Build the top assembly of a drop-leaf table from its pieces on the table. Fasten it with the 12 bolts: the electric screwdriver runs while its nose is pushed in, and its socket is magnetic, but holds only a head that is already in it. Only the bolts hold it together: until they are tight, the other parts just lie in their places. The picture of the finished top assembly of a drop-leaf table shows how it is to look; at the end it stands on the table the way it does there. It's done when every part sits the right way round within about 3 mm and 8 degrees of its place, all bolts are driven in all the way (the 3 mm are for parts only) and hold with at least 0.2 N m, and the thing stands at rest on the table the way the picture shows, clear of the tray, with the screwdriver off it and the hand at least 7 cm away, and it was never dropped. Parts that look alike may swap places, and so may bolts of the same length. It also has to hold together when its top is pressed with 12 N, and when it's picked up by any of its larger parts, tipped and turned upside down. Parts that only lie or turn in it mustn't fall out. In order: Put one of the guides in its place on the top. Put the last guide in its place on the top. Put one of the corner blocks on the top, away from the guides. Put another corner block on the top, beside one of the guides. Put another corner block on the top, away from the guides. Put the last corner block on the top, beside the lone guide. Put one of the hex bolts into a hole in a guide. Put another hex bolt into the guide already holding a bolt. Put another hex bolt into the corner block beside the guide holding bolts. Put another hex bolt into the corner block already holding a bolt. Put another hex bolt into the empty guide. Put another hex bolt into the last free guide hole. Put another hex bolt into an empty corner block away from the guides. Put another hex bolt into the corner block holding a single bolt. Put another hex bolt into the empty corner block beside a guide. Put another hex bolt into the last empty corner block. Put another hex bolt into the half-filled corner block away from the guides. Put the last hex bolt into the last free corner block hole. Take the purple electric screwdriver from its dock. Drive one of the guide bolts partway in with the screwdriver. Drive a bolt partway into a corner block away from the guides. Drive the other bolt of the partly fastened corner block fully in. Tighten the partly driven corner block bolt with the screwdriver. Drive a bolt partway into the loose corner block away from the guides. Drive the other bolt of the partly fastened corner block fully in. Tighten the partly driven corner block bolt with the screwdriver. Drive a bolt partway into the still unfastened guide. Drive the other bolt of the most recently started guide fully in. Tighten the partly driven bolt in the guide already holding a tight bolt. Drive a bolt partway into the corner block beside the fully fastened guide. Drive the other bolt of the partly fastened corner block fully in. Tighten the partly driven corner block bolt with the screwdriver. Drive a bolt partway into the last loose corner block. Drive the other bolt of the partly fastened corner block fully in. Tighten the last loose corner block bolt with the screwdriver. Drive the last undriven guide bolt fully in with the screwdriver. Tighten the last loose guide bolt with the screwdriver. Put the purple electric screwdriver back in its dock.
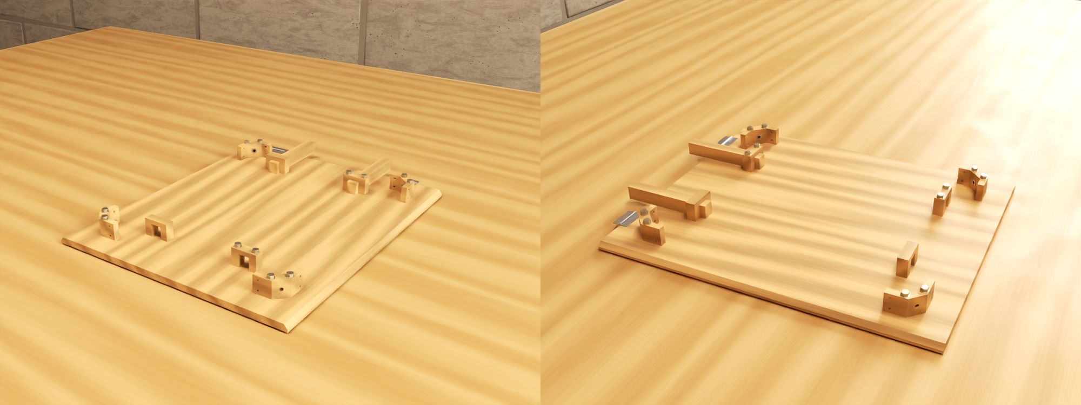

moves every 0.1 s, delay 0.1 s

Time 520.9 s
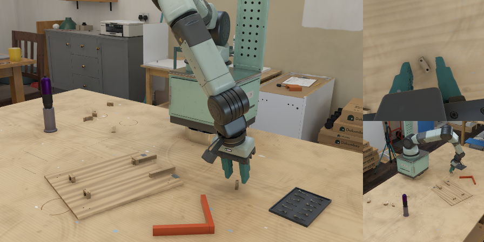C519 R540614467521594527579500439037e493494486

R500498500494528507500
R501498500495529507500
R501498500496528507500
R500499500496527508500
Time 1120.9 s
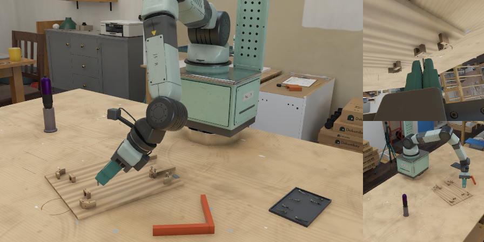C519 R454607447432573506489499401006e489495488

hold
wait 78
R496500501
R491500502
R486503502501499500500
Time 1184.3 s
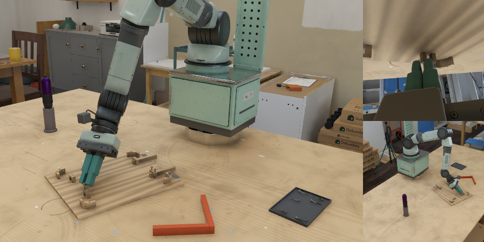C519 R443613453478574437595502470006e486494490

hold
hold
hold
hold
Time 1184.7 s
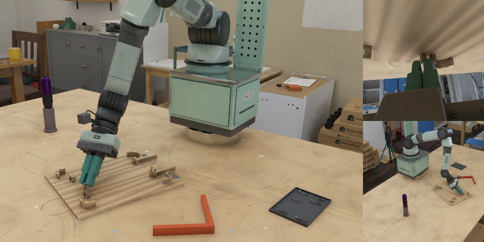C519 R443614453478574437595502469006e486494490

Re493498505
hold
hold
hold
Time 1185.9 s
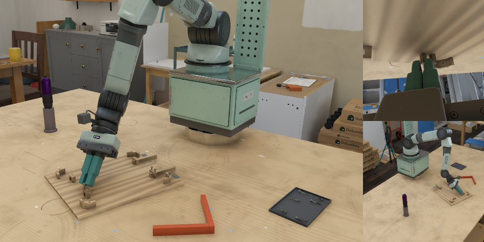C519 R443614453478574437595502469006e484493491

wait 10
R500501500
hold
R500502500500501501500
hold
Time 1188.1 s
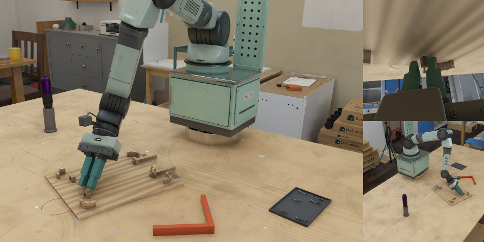C519 R443615453477574437595503469010e484495490

hold
hold
hold
hold
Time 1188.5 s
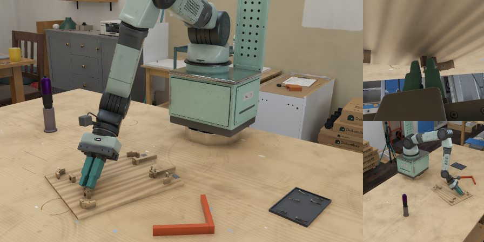C519 R443615453477574437595503469010e484495490

hold
hold
hold
hold
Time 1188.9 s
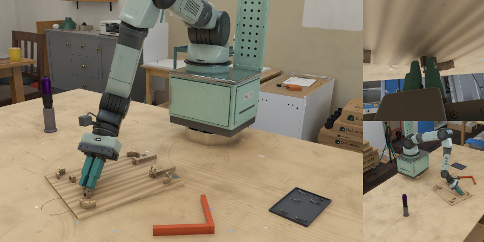C519 R443615453477574437595503469010e484495490

hold
hold
hold
hold
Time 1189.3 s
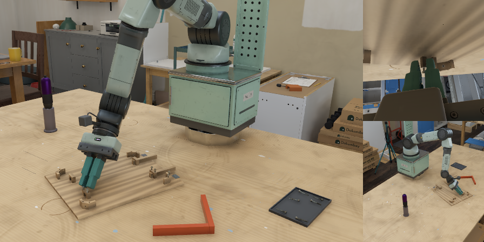C519 R443615453477574437595503469010e484495490

hold
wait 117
R500499500
R500493500
R500487500501500499540
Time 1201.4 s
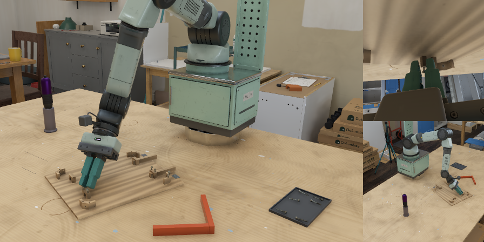C519 R443615453477574437595503469010e484495490

R500483499505500498540
R500482498509500496540
R499482496511500494540
R496483495512500494540
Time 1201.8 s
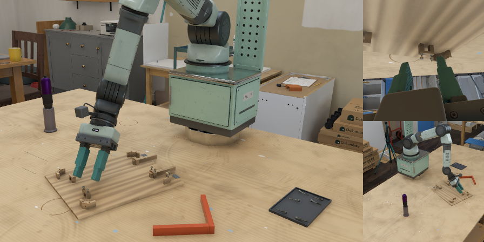C519 R444608452480580443595502469047e485487494

R495488495509500496540
R495493496506500498500
R498498498
hold
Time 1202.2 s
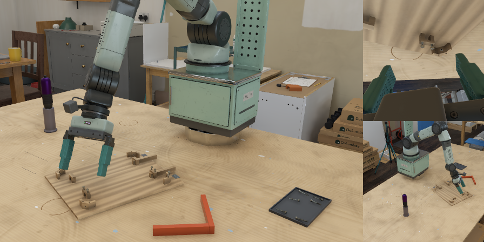C519 R442604451484587453595500469094e480480502

hold
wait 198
R499499499
R498499499
hold
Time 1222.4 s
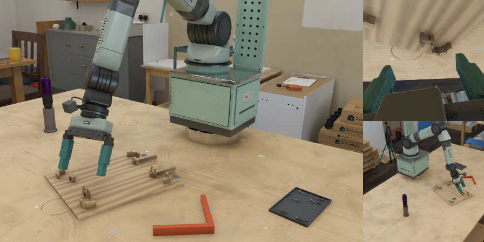C519 R442604450484587453595500469094e479480502

hold
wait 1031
R500500500500499500460
R500500500501495500460
R501501500501490499460
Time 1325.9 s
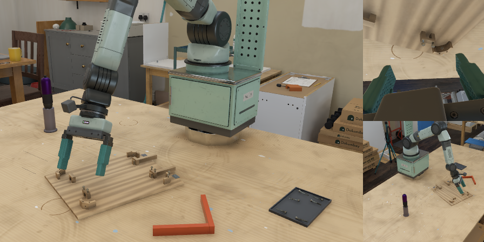C519 R441604450484587453595500469094e478480503

R501501500502485499460
R500501500502482500460
R499500500502480500467
R501501500503477500500
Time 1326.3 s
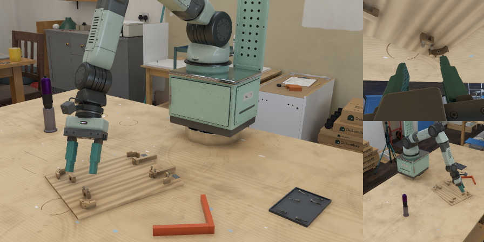C519 R441604450494588453599500488041e470481509

R501502500504475500500
R502503500504473500500
R501502500504471501500
R501502500504468502500
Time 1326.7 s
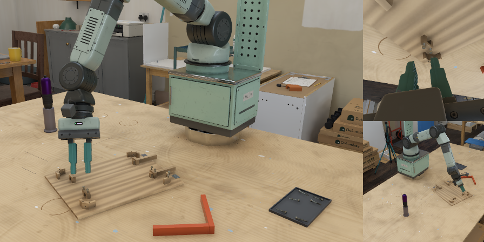C519 R442604450509590457598500522023e471484506

R501502500503468502500
R501502500503468502500
R501502500503468502500
R501502499503468503500
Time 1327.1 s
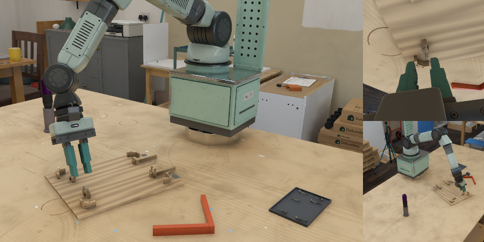C519 R442605450523592470578501562023e471490502

R500502500503468503500
R501502499502468504500
R501502500502468504500
R501502499501467504500
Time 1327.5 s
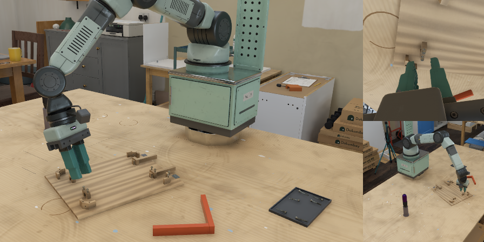C519 R442606450530594486543500590023e471497498

R501502500501468504500
R501502499500468504500
R501502499500468504500
R501502500500468504500
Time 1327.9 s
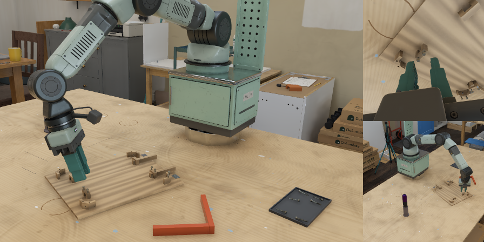C519 R443607450527596500498500600023e473501495

R501501500499468504500
R501502500498468504500
R501502499498468504500
R501502499498468503500
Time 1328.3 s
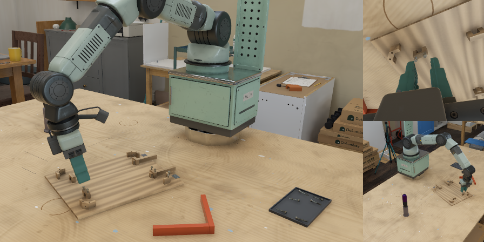C519 R443608450519598510454500589023e475502493

R501502499497468503500
R501502500497468503500
R501501500496468503500
R501502500496468502500
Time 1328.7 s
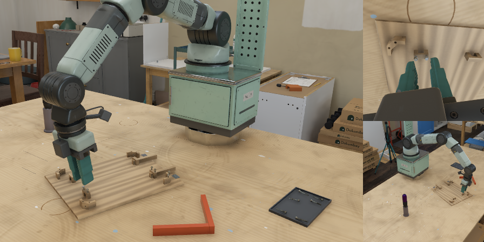C519 R443608450509599513419500559023e477500492

R500502500496468501500
R501502500496469501500
R500501500496469501500
R501501499496469500500
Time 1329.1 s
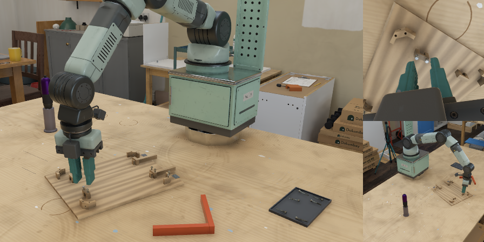C519 R444609450502600510401500517023e477496494

R500502499497471500500
R501502500497474500500
R501501500497476499500
R501501500497479499500
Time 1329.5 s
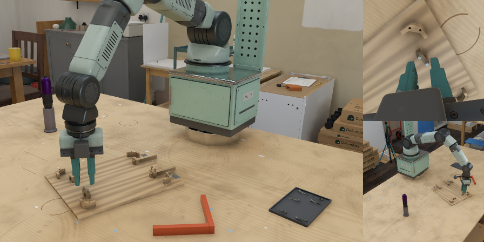C519 R444610449498600505403500475023e475494497

R501501500497481499500
R500501500498483499500
R500500500499487499500
R500501500499491499500
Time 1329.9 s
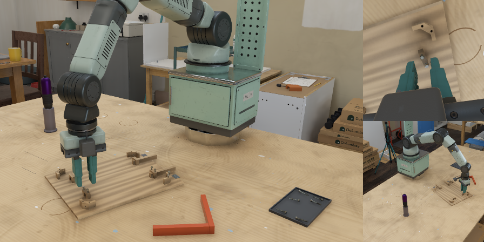C519 R444610449499600501414500449023e471493500

hold
hold
R500500500500500500500
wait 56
R500501500
R500506500
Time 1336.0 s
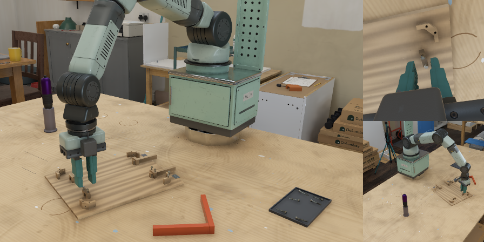C519 R444610449500600500418500442023e470494501

R501511500
R501516500
R500516500
R499511500
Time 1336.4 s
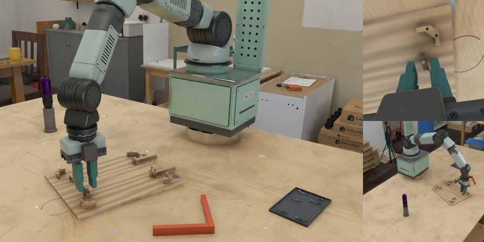C519 R444614449500600500418500442023e470497500

R500507500
R500503500
hold
R500500500
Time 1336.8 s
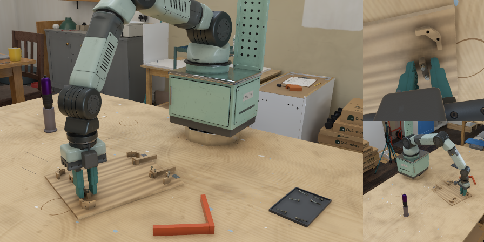C519 R444618449500600500418500442023e469499499

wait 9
R500500500500500500497
hold
hold
R500500500500500500497
hold
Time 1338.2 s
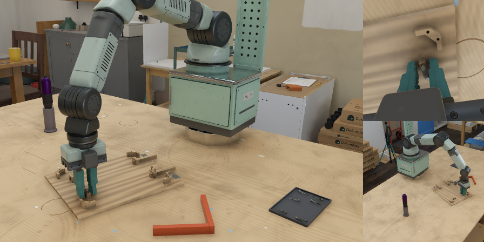C519 R444618449500600500418500442020e469499499

R500500500500500500497
hold
R500500500500500500497
hold
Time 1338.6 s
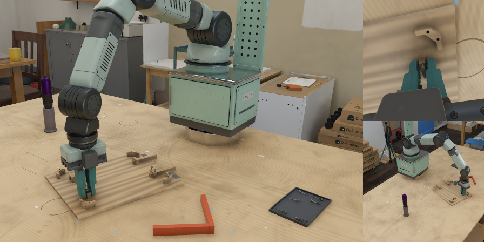C519 R444618449500600500418500442014e469499499

R500500500500500500497
hold
hold
hold
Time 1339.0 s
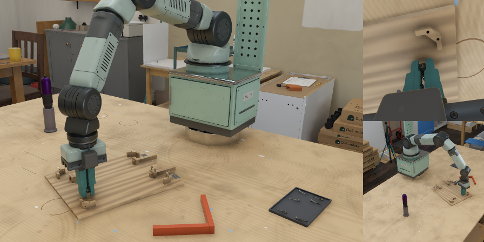C519 R444618449500600500418500442009e469499499

hold
hold
hold
hold
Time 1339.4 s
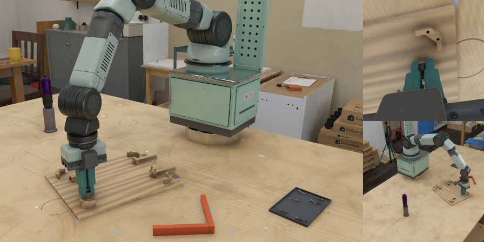C519 R444618449500600500418500442009e469499499

hold
hold
hold
hold
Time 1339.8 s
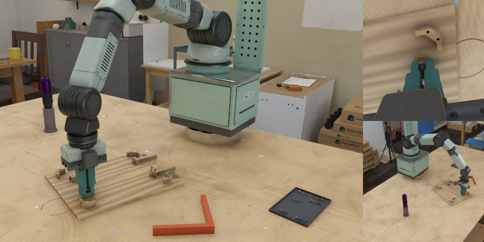C519 R444618449500600500418500442009e469499499

hold
hold
hold
hold
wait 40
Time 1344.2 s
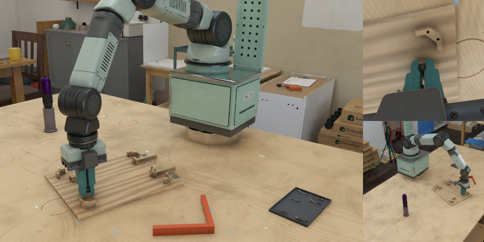C519 R444618449500600500418500442009e469499499

hold
hold
hold
hold
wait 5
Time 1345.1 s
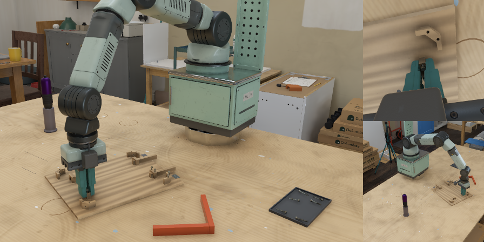C519 R444618449500600500418500442009e469499499

hold
R500501500
hold
R500502500
hold
R500501500
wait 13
R500501500500500500510
R500500500
hold
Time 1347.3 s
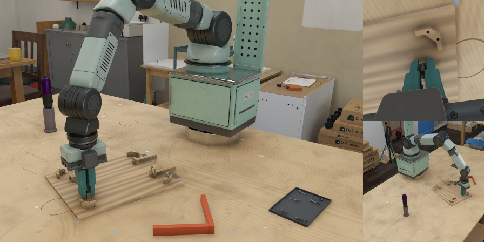C519 R444618450500600500418500442018e469499499

hold
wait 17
R500498500
R500495500
R500490500
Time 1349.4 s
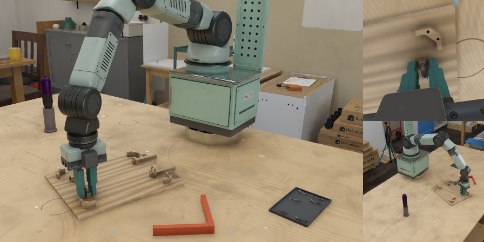C519 R444617449500600500418500442019e469499499

R500486500
R500486500
R500490500
R500495501
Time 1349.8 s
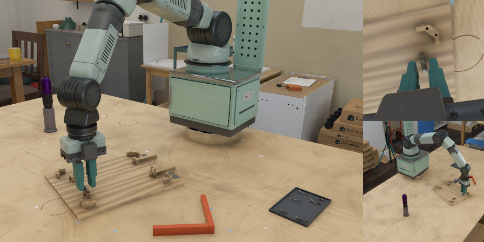C519 R444612449500600500418500442019e470495500

hold
R500500500
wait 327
R501497500500500500494
R504492500
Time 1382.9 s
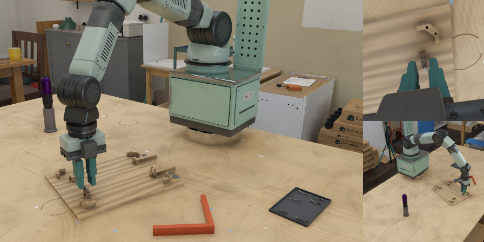C519 R444612450500600500418500442019e470494500

R515486500498499499500
R531481499496498498500
R545482500496497497500
R553485499496497496500
